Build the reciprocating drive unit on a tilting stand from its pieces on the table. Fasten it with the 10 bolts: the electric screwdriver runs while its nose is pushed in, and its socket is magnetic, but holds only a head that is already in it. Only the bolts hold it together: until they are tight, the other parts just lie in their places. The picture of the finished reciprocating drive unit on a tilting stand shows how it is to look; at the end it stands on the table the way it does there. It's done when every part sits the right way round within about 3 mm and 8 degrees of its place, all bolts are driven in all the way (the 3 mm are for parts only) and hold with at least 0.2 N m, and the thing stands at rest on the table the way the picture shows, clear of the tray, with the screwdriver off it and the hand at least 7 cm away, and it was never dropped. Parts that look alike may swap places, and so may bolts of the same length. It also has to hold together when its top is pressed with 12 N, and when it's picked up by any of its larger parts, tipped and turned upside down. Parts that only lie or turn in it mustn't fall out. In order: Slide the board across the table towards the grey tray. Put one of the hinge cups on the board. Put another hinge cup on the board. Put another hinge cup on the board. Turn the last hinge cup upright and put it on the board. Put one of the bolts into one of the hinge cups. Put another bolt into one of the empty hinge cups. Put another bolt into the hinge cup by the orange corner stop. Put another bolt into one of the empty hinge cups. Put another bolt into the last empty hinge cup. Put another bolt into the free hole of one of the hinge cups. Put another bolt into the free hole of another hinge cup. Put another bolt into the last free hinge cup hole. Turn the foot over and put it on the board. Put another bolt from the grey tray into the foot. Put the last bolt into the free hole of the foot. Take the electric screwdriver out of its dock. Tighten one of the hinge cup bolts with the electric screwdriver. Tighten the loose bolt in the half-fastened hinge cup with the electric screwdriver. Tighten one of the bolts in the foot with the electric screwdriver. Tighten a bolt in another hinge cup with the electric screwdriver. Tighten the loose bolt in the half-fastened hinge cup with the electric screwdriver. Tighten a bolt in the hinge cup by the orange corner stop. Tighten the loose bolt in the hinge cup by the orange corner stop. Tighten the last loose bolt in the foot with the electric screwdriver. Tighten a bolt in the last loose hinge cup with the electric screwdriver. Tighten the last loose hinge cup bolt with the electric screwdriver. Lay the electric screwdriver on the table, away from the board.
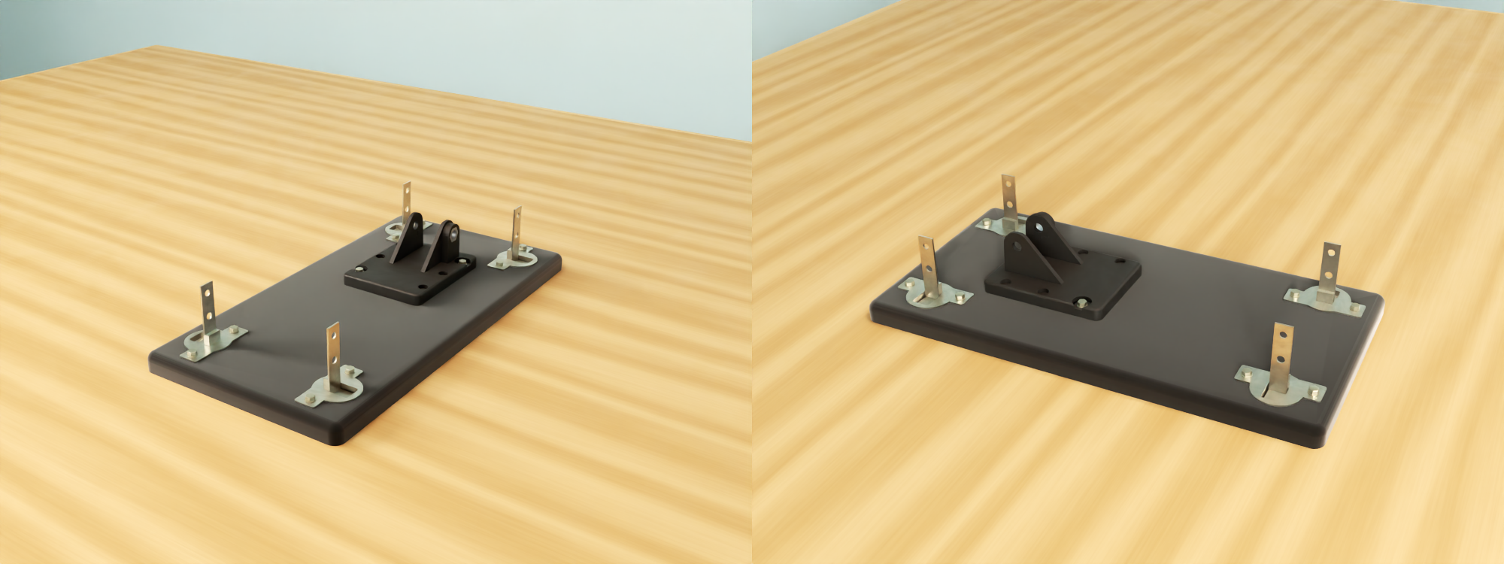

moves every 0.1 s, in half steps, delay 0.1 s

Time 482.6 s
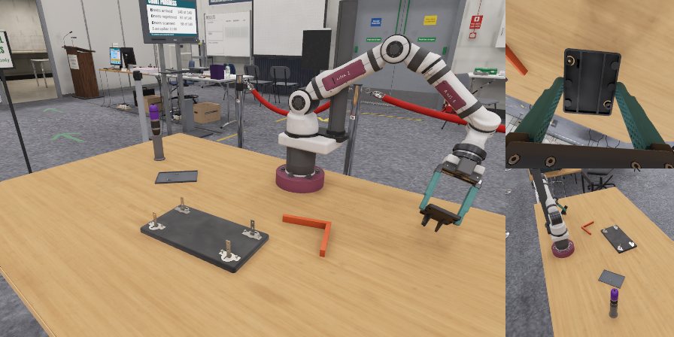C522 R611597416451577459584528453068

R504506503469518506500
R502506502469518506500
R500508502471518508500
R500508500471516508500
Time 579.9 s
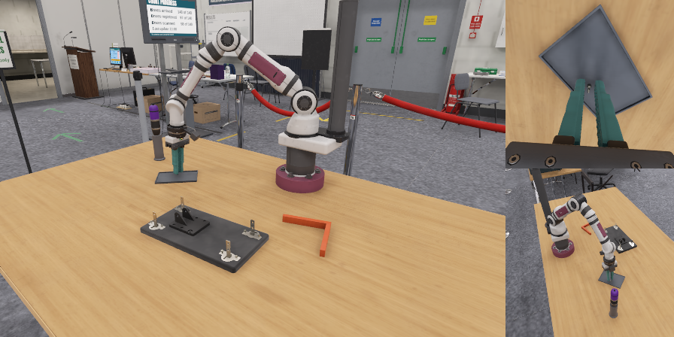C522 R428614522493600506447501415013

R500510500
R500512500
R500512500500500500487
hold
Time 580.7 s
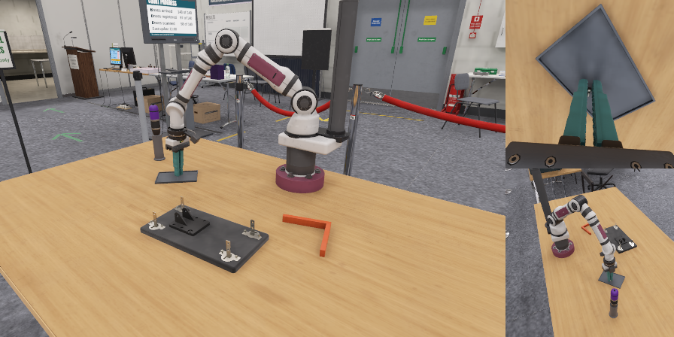C522 R428616522493600506447501415006

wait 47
R500500500
R502484500
R503462496498502500500
R507446481494506499500
R511440465490510499500
R517446450482514495500
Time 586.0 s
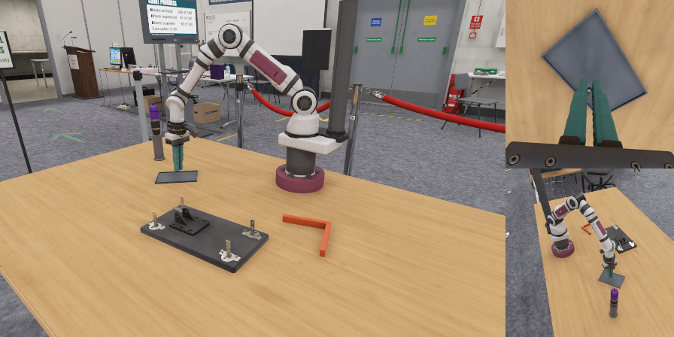C522 R428609521493600505445500417006

R521458436477520495500
R522468432472524496500
R519474436470524496500
R519482436468524495500
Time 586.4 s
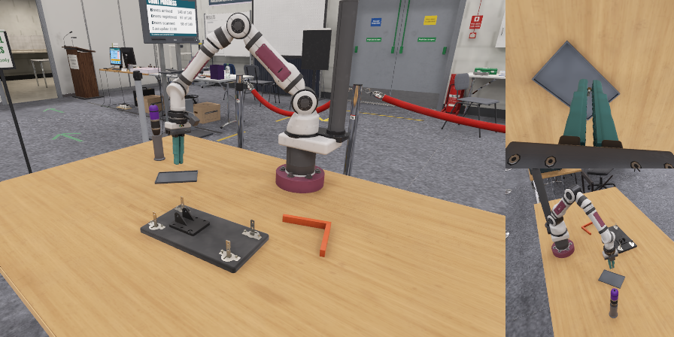C522 R433599509494599491434490426006

R519488436468524495500
R519490436470526496500
R519490436470526496500
R517492438470524496500
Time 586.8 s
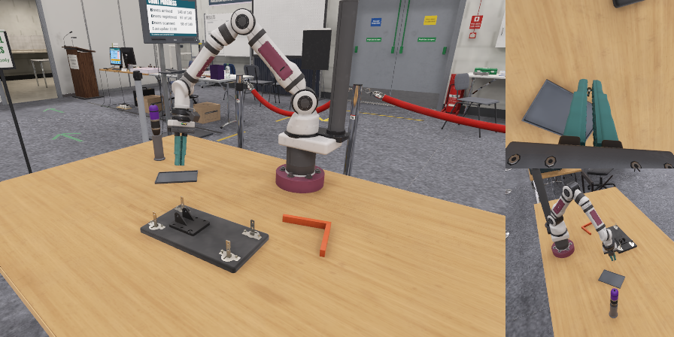C522 R437596496494596471421478443006

R517496438470524496500
R517496438470526496500
R519494438470526498500
R519494438470524498500
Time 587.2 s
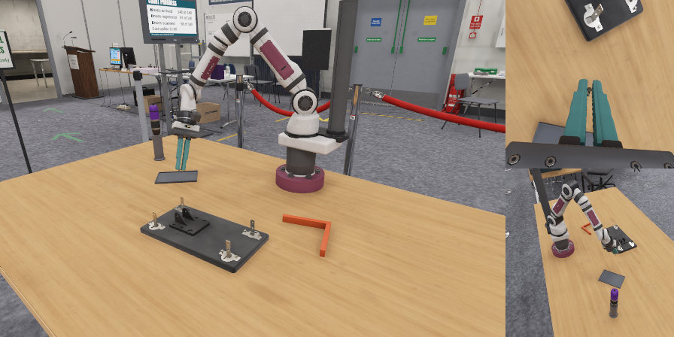C522 R441595482489588454411471464006

R517494438468524495500
R517494440468524495500
R519494440470526496500
R519494442470526496500
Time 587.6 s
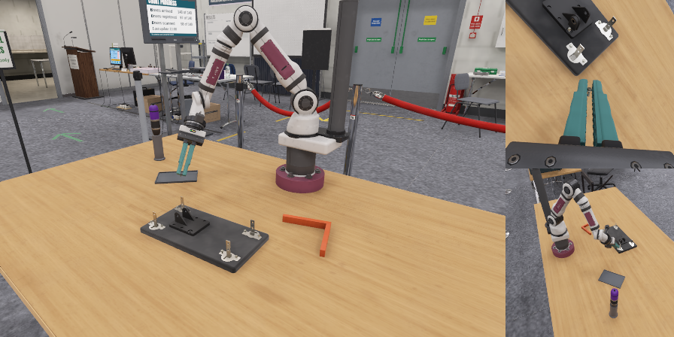C522 R445594469481577438406468488006

R517494442470524496500
R517496440470524498500
R517498440470526498500
R517498442470526496500
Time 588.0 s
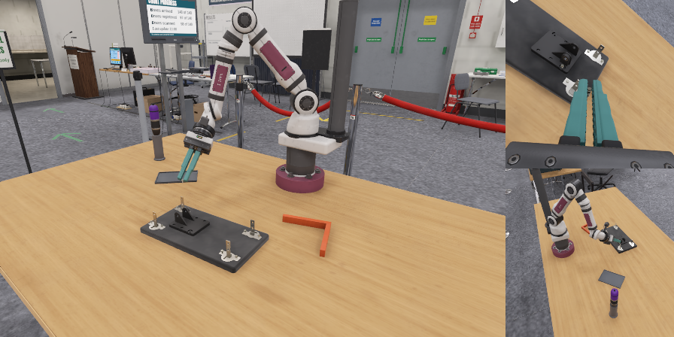C522 R449593457471563428405470512006

R517500442470524496500
R517500442472524498500
R516502444472524498500
R516504444470526496500
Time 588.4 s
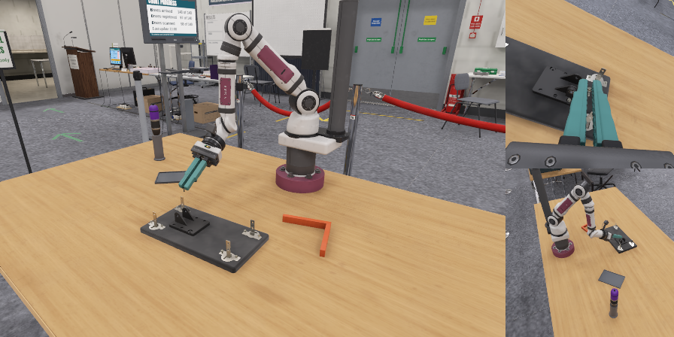C522 R453593444458549423409478535006

R518508446470526496500
R519516442472524496500
R519524436472524498500
R518536444478520499500
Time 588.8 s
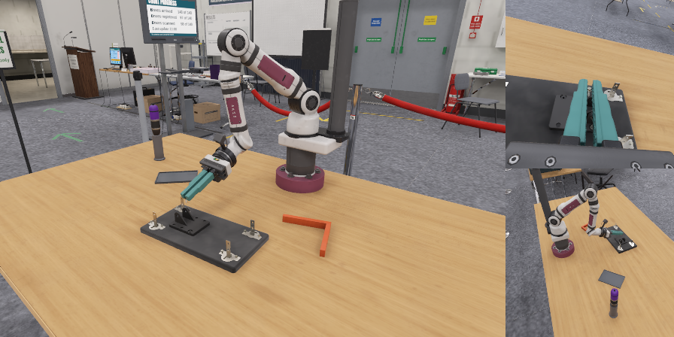C522 R456595432445534424417490555006

R517546456486512498500
R510548473492506499500
R504542488
R500524498
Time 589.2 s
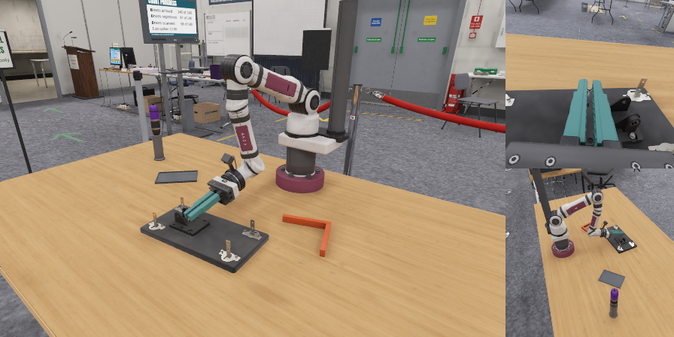C522 R459604422437526426423498564006

hold
hold
hold
hold
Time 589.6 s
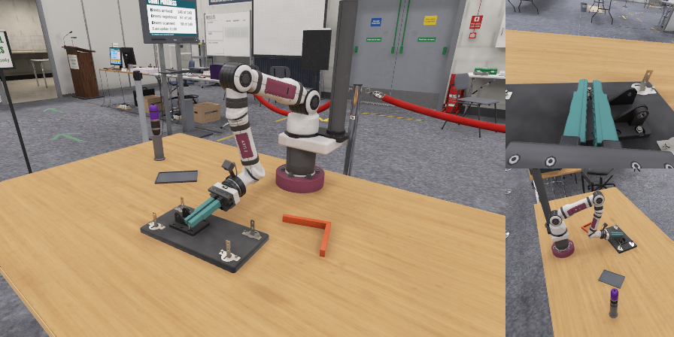C522 R460607422437526426424498564006

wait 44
R500502500
R502506498
R502506498
R500506500
R500506500
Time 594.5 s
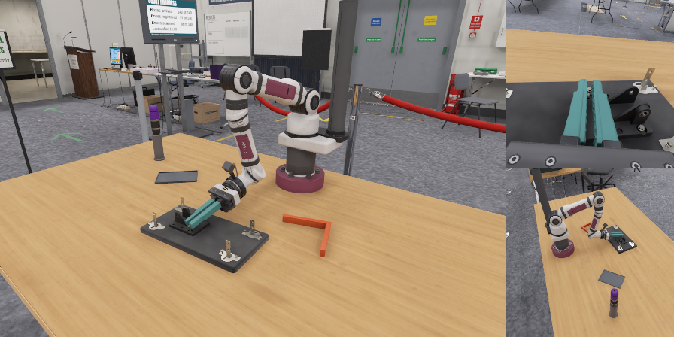C522 R460608421437526426424498564006

R500506500
R500506500
R500506500
hold
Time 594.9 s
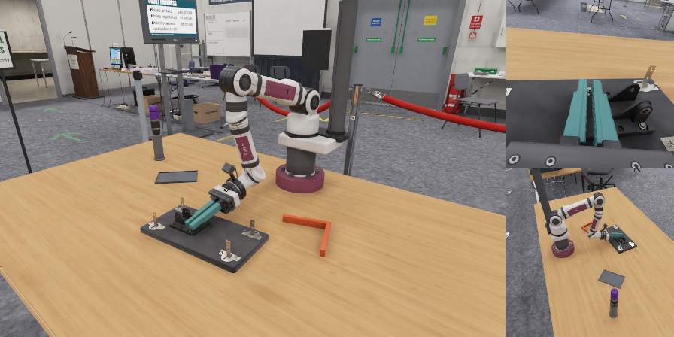C522 R460609421437526426424498564006

hold
hold
hold
hold
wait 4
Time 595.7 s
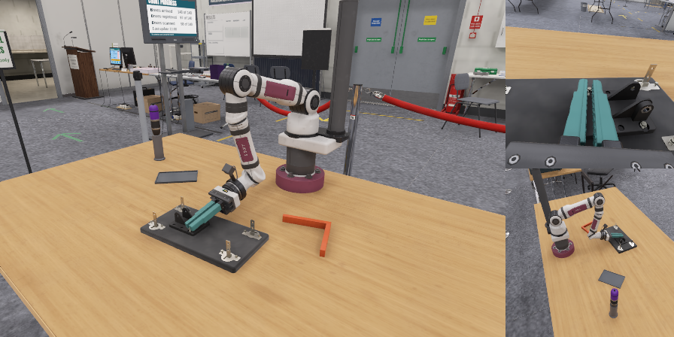C522 R460610421437526426424498564006

hold
hold
hold
hold
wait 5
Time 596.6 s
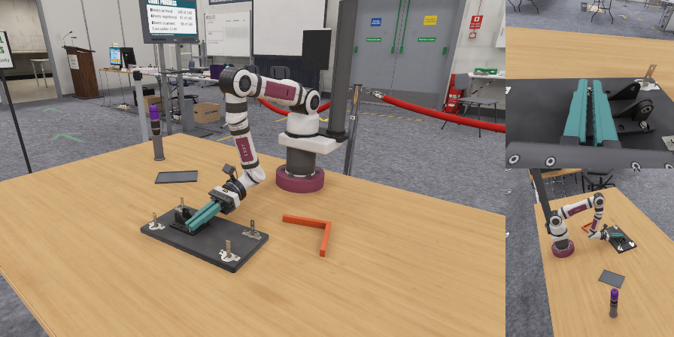C522 R460610421437526426424498564006

hold
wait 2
R498502502
hold
R500502500
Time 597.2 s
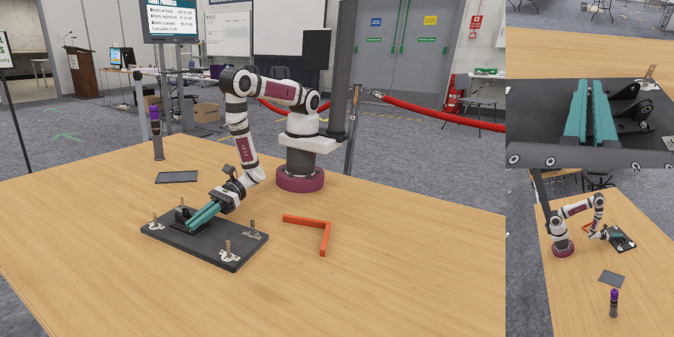C522 R460610422437526426424498564006

hold
hold
hold
hold
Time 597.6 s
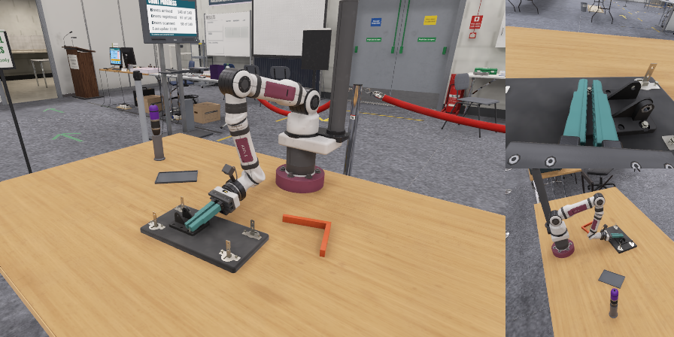C522 R460610422437526426424498564006

hold
hold
hold
hold
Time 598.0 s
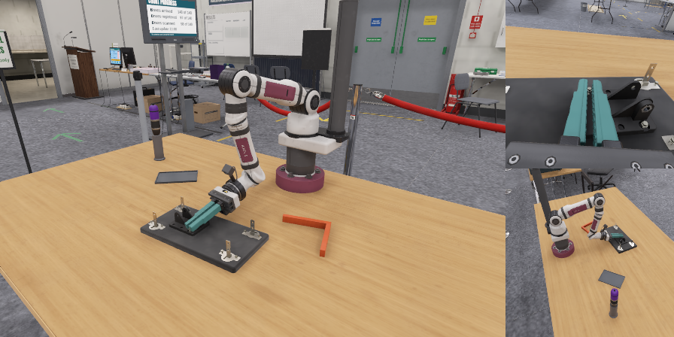C522 R460610422437526426424498564006

hold
hold
hold
hold
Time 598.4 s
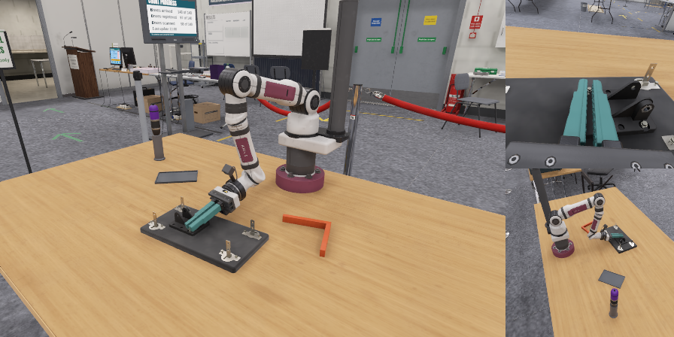C522 R460610422437526426424498564006

hold
hold
hold
hold
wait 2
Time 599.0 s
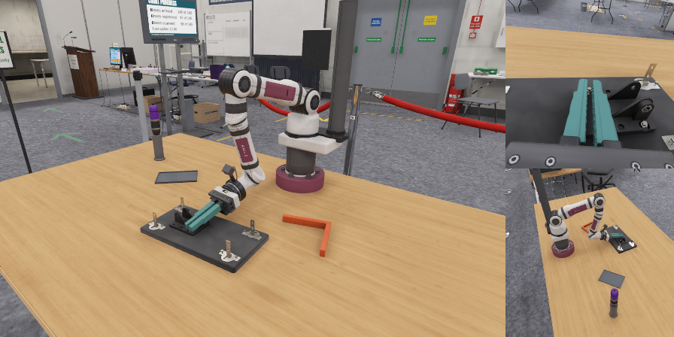C522 R460610422437526426424498564006

hold
hold
hold
hold
hold
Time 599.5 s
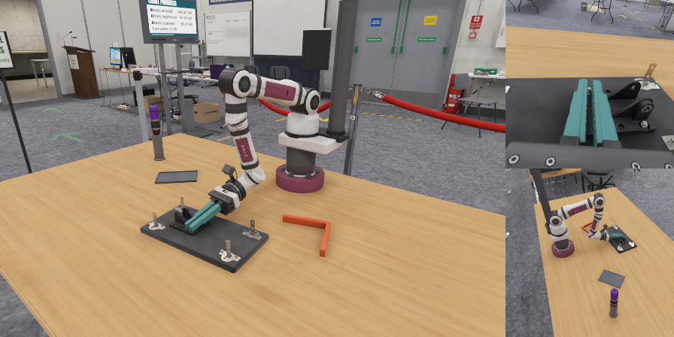C522 R460610422437526426424498564006

hold
hold
hold
hold
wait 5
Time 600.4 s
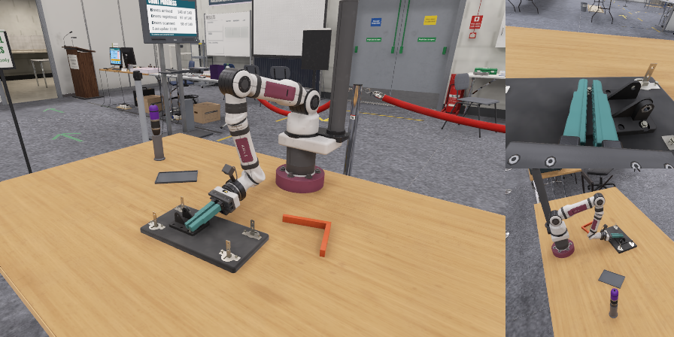C522 R460610422437526426424498564006

hold
hold
hold
hold
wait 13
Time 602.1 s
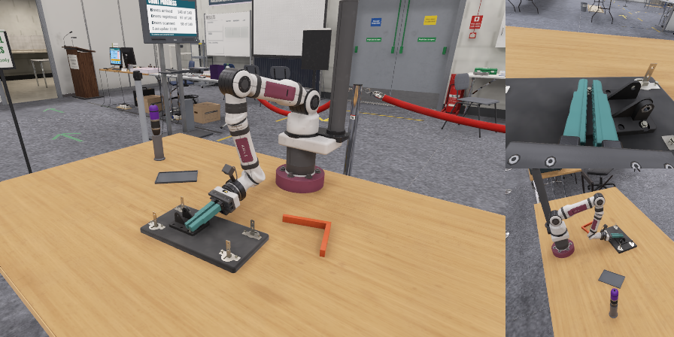C522 R460610422437526426424498564006

hold
hold
hold
hold
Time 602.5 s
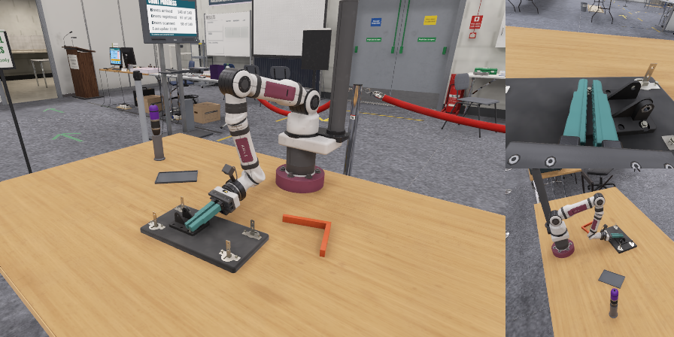C522 R460610422437526426424498564006

hold
hold
hold
hold
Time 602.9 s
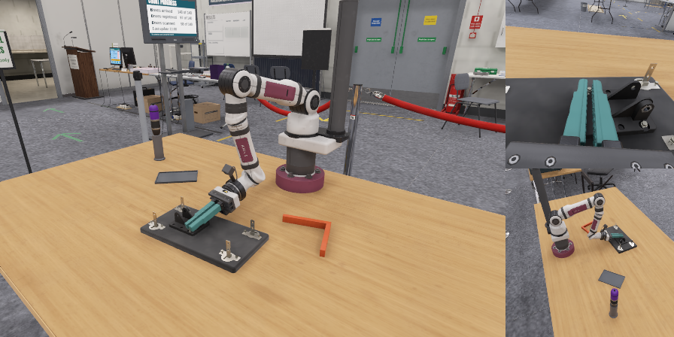C522 R460610422437526426424498564006

hold
hold
hold
hold
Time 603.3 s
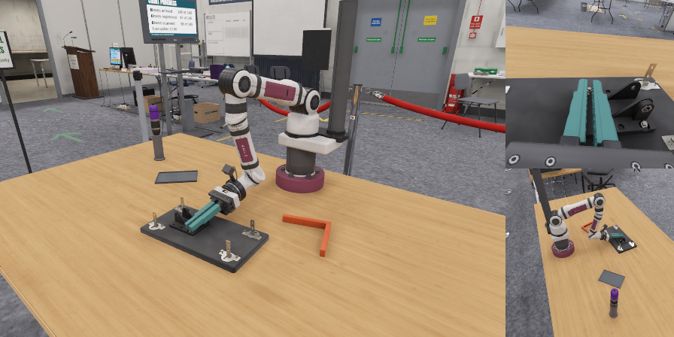C522 R460610422437526426424498564006

hold
hold
hold
hold
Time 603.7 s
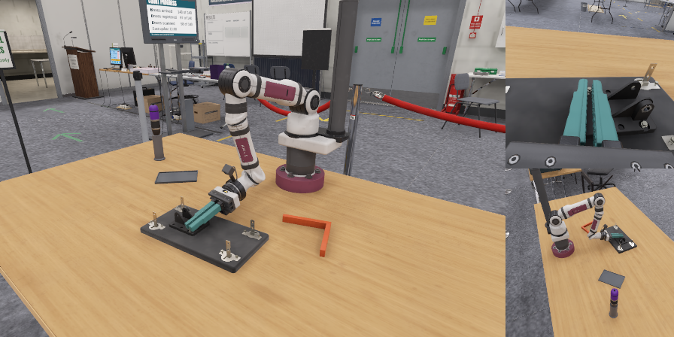C522 R460610422437526426424498564006

hold
hold
hold
hold
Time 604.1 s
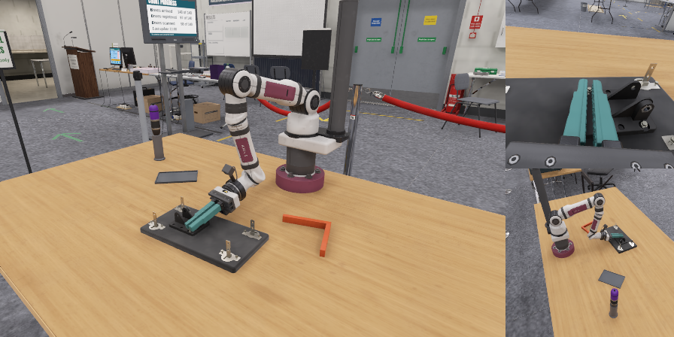C522 R460610422437526426424498564006

hold
hold
hold
hold
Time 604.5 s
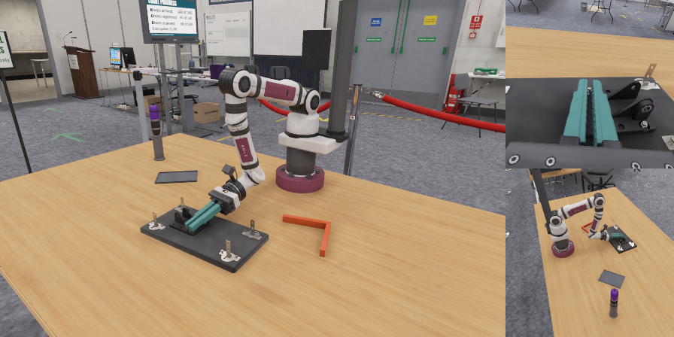C522 R460610422437526426424498564006

hold
hold
hold
hold
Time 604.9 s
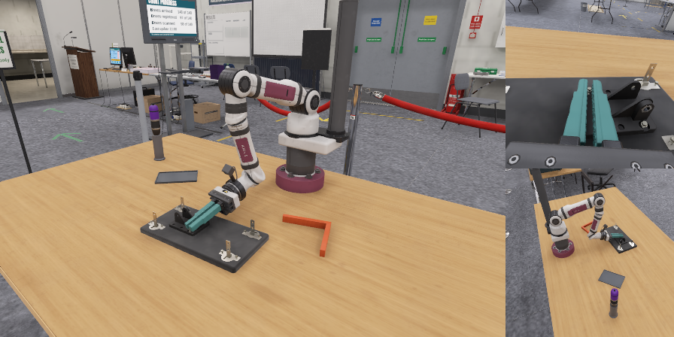C522 R460610422437526426424498564006

hold
hold
hold
hold
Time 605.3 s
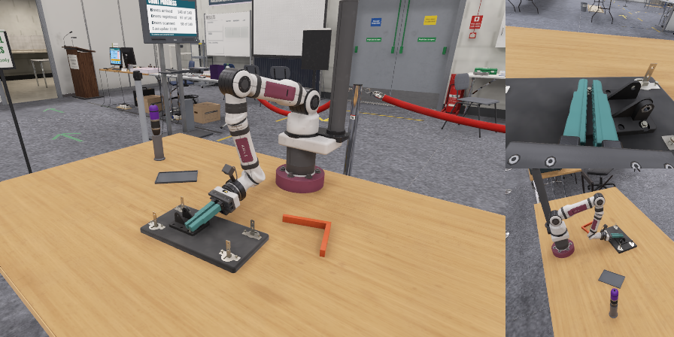C522 R460610422437526426424498564006

hold
hold
hold
hold
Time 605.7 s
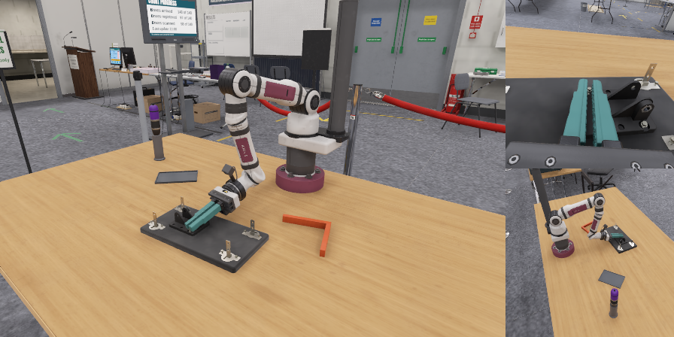C522 R460610422437526426424498564006

hold
hold
hold
hold
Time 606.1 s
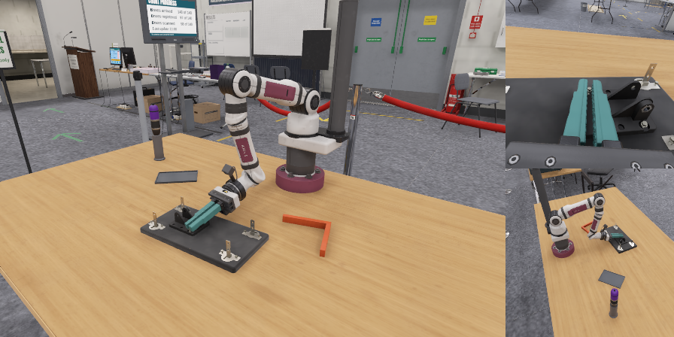C522 R460610422437526426424498564006

hold
hold
hold
hold
